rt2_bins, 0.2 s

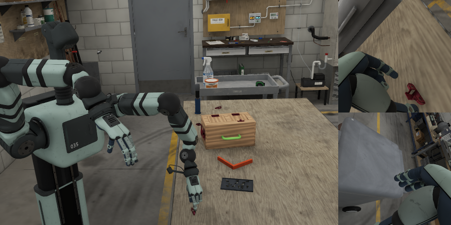R 530 -141 473, 0 0 -100, 100 0 0, 81, tips 13 -10 103, 18 89 104, 3 89 105, -11 90 102. L 453 271 44, 0 0 -100, -81 58 0, 32, tips 12 -8 105, 13 -70 105, 5 -37 62, -9 -34 55. Base. Camera 1180 -673 892, -62 70 -34, 76 65 -5

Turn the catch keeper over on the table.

0 126 126 128 128 128 128 0 128 128 128 128 128 128 128 128 128 128 128 128 127 127 129 128 128 128 154 128 128 128 128 128 128 128 128 128 128 128 128 140 135 128
